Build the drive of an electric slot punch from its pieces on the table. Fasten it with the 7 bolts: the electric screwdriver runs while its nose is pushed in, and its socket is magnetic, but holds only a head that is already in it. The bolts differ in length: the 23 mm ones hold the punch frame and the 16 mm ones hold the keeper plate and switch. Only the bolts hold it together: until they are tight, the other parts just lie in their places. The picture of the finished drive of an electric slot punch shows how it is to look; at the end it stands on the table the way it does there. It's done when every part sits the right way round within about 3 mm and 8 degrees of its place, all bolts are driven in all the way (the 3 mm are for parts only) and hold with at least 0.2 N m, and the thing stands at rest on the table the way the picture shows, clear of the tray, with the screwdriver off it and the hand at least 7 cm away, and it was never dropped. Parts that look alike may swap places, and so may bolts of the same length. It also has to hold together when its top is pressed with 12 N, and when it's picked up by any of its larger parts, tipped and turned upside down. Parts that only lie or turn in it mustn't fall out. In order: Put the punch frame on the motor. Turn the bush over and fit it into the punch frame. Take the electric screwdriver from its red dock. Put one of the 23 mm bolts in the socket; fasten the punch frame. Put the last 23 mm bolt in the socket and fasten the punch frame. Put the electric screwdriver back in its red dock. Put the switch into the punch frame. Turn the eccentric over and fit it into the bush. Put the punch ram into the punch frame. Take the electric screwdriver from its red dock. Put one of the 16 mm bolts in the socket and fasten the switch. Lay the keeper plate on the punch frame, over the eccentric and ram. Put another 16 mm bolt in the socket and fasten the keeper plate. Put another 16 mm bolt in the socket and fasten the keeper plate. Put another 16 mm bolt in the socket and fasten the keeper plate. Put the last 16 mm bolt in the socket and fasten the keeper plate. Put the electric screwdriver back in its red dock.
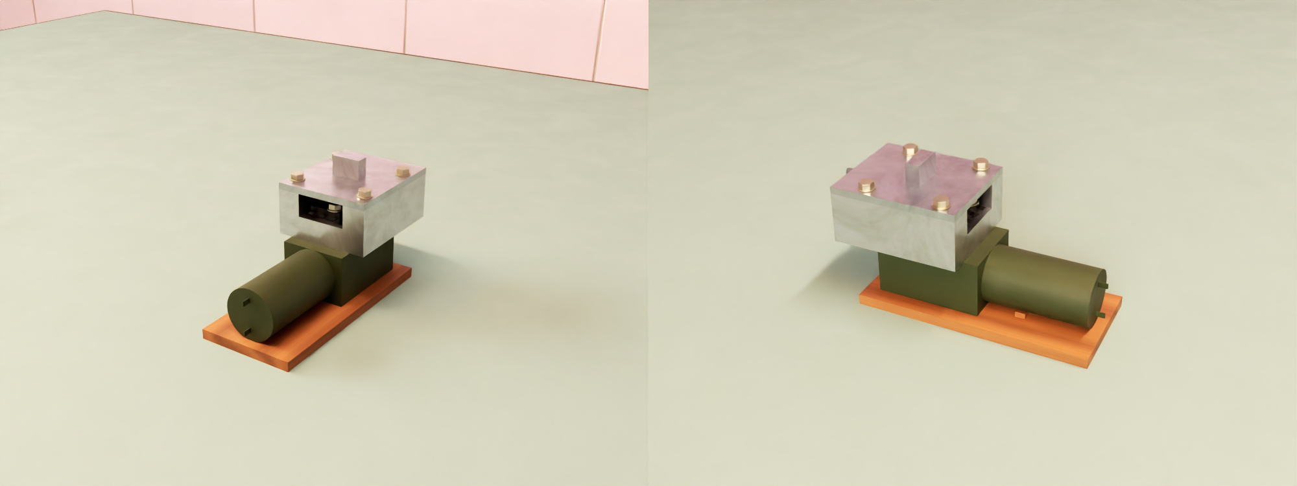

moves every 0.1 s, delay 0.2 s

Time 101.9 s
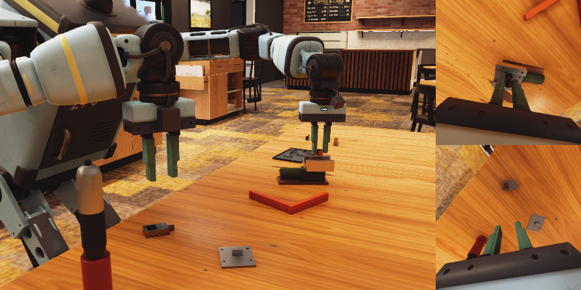C514 R475556426500600500585500553029e404519401 L566572525500600502400500502017e526501587

L500508500510500500500
L501507500507500500500
L501505501
L500504501
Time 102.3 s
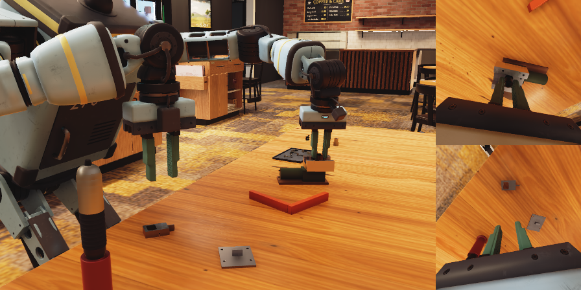C514 R475556426500600500585500553029e404519401 L565575525500599517400500502017e525503578

hold
hold
hold
hold
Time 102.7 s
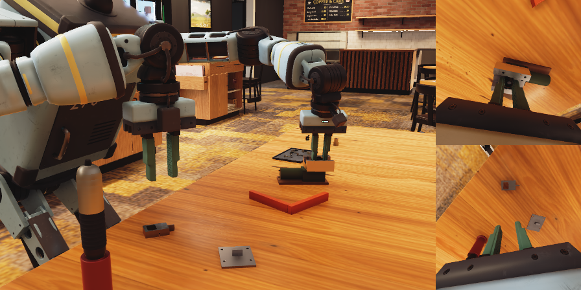C514 R475556426500600500585500553029e404519401 L566577525500598518400500502017e525503578

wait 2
L500501500
L500502500
L500503500
L500503500
hold
L500503499
hold
L500502498
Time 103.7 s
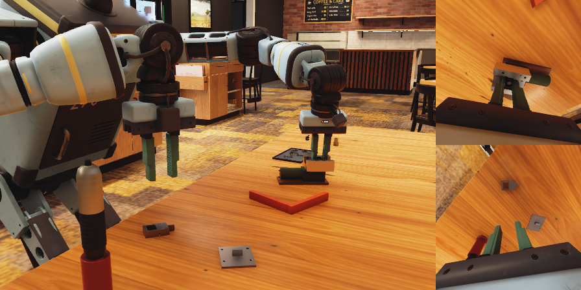C514 R475556426500600500585500553029e404519401 L566577525501598518400500502017e525503578

hold
L500502497
L500502498498500500500
L500502498494500500500
